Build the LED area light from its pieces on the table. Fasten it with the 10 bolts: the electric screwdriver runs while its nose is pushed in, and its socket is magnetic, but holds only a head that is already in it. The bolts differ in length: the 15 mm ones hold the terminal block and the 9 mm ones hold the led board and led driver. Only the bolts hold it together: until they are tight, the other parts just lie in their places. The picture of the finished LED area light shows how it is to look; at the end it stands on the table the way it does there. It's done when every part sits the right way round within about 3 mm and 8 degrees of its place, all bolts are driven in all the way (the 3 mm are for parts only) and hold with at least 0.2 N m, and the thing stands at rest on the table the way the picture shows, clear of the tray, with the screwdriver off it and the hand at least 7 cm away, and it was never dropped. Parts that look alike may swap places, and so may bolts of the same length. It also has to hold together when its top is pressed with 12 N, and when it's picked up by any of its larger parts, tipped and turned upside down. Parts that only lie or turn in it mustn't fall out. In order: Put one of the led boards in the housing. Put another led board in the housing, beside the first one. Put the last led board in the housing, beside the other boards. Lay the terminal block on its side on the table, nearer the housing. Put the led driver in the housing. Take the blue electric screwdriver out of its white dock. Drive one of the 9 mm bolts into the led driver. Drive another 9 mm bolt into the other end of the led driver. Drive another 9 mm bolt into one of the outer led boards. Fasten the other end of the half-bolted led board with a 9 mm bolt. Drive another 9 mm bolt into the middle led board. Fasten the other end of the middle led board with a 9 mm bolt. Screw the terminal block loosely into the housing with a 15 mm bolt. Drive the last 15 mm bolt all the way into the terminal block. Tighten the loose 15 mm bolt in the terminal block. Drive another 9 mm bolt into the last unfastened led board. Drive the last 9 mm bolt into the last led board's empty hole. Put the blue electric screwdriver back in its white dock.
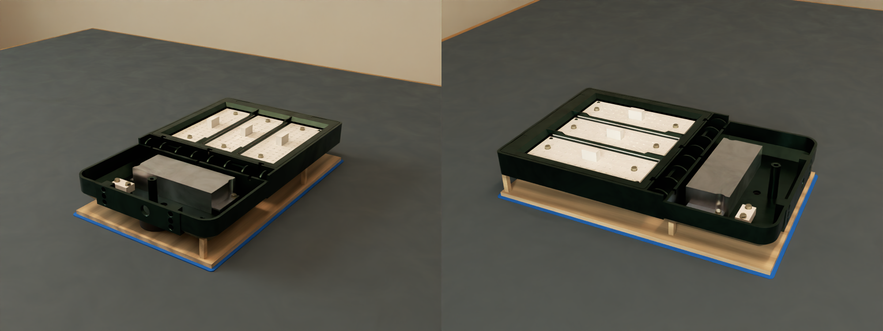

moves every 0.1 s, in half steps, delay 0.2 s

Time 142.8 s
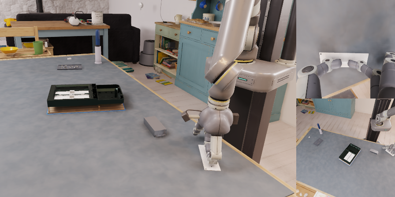C522 R555620436497600506503494600014t500478658i530618663m500515660r470618663e574466474

Ri500492505
R500498500i500492505r500502499
R500496500i500492505
R500492500r500504497
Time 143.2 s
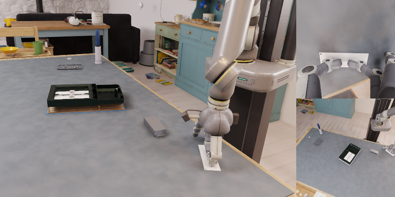C522 R555620436497600506503494600014t500478658i530611667m500515660r470609669e574465474

R500488500
R500486500
R501482502r500498501
R499484502
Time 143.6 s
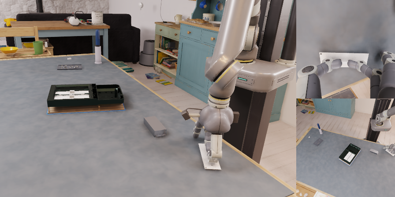C522 R555618436497600506503494600014t500478658i530605671m500515660r470613667e575464475

R498492501r500497502
Rr500496502
Rr500496502
hold
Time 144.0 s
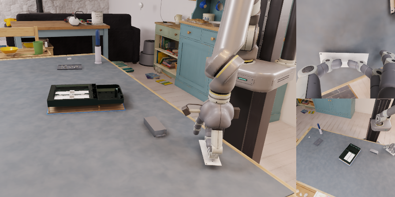C522 R555616436497600506503494600014t500478658i530605671m500515660r470611668e575463477

Rr500497502
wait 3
Rr500499500
hold
R500498500
hold
hold
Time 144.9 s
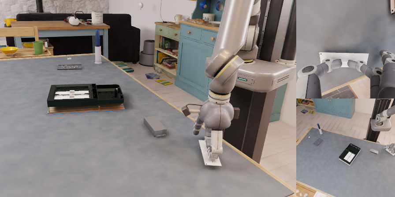C522 R555616436497600506503494600014t500478658i530605671m500515660r470604672e575463477

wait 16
R500498500
R500492500
R494484506500498500500
R477480520500492500500
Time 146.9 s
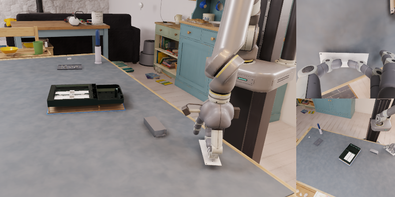C522 R555615436497600506503494600014t500478658i530605671m500515660r470604671e576462477

R458478534500484500500
R443478547500476500500
R433476556500472500500e468482547
R427476562500472500500
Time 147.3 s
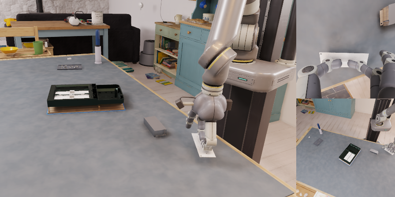C522 R547610443497600505491494599014t500478658i530605671m500515660r470604671e572459484

R423478563502470499500
R421482564502470499500
R421482564500470500500
R423484563501470502500
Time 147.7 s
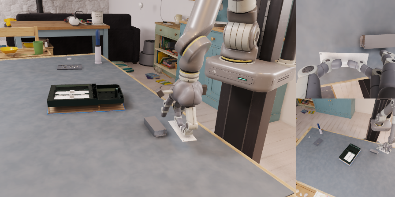C522 R529605457496600505469494595014t500478658i530605671m500515660r470604671e565456494

R424486561501470502500
R424486561500470500500
R424486565502470499500
R424484565502470501500e471500542
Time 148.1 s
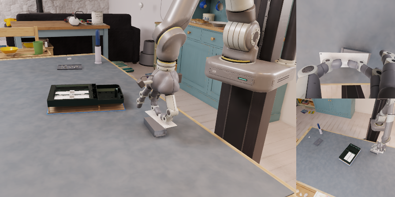C522 R512602471495600503447495585014t500478658i530605671m500515660r470604671e559455503

R422482561501470502500
R421484564500470500500
R421486564500470500500
R421488564501470502500
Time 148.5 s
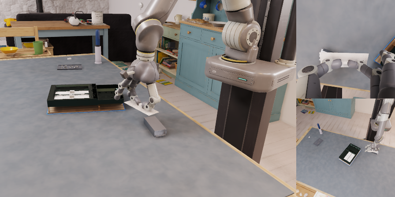C522 R494598485494600502429494570014t500478658i530605671m500515660r470604671e552455512

R421490564501470502500
R421496562500470500500
R418500560500470500500
R421502564500470500500
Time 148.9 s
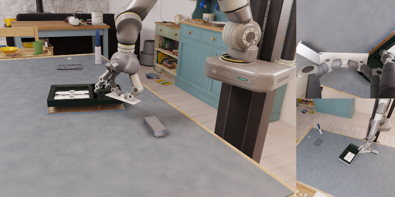C522 R475596499494600500414494551014t500478658i530605671m500515660r470604671e544458520

R422500566501468502500
R421500564501468502500
R418500560501470502500
R421500562501470502500
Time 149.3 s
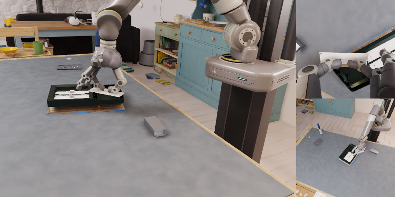C522 R457597513494600499404494528014t500478658i530605671m500515660r470604671e534464528

R422498566501470502500e459540550
R422500566500470500500
R422502566500470500500
R421506564501468502500
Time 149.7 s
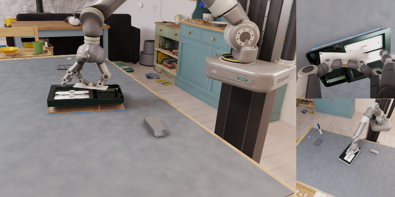C522 R438597527495600498400495505014t500478658i530605671m500515660r470604671e525474538

R424510561499470502500
R437514553499474502500
R450516540501480502500
R473522521501490502500
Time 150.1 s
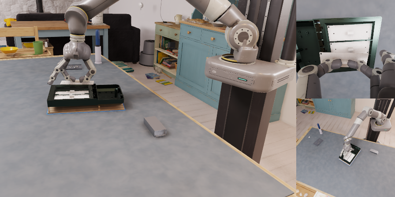C522 R422599540495600496402495482014t500478658i530605671m500515660r470604671e515487546

R492528507
R499520502501500502500
hold
hold
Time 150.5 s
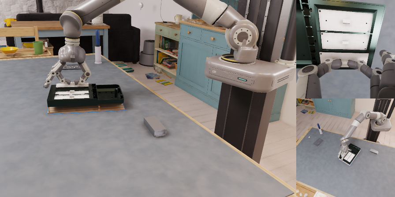C522 R418604543495600496403494478014t500478658i530605671m500515660r470604671e512492547

hold
hold
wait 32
R500502500499498498500
R500504500499498496500
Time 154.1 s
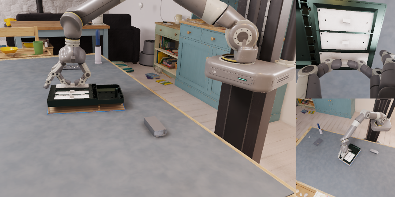C522 R418604543495600496403494478014t500478658i530605671m500515660r470604671e512492547

R500510500499500496500
R500516500
R500512500
R500504500
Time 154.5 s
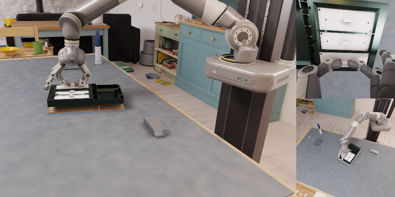C522 R418606543497600495403496477014t500478658i530605671m500515660r470604671e511494547

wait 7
R500500500
R498500501500502500500
hold
hold
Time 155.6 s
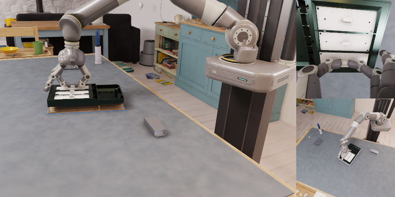C522 R418607543497600495403496478014t500478658i530605671m500515660r470604671e511495547

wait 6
R501502502
R501504502
R500508500
R502508499
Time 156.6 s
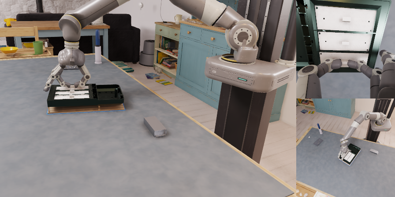C522 R417607543497600495403496478014t500478658i530605671m500515660r470604671e510495547

R502506499500498500500t500503499m500496498
hold
R501502502m500497499r500501500
Rt500499500i500506496m500501500r500507496
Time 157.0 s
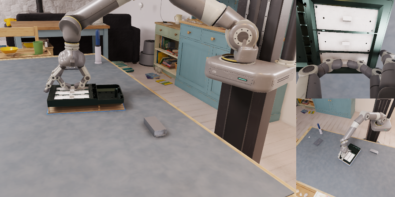C522 R418608543497600495403496477011t500480657i530605671m500514659r470604671e510496547

R500498500t500495500i500514490m500508500r500514491
R500498500t500493501i500518487m500511501r500516489
R500498500i500515489m500510501r500514489
R500496500i500508494
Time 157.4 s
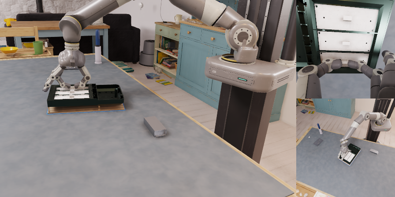C522 R418608543497600495403496477020t500476658i530616663m500519659r470616664e510496547

Rt500498500r500503497
Rr500505496
Rr500505496
hold
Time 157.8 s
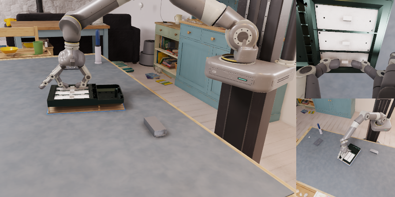C522 R417608543497600495403496477029t500473658i530624657m500525660r470621660e510495547

Rr500501499
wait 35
R502494499
R502484499
R500472500
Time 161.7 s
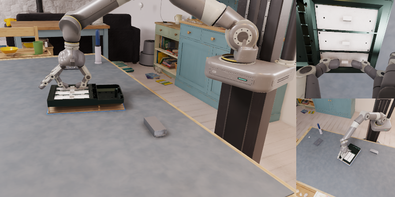C522 R418608543497600495403496477030t500472658i530624657m500525660r470623658e511495547

R500462500
R500458500
R499462498
R499476498
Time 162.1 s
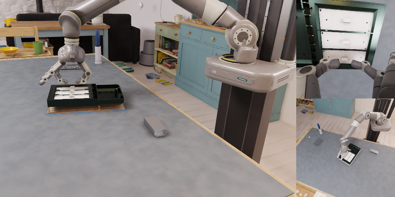C522 R418601543497600495403496477030t500472658i530624657m500525660r470623658e513491547

R500490500
hold
hold
hold
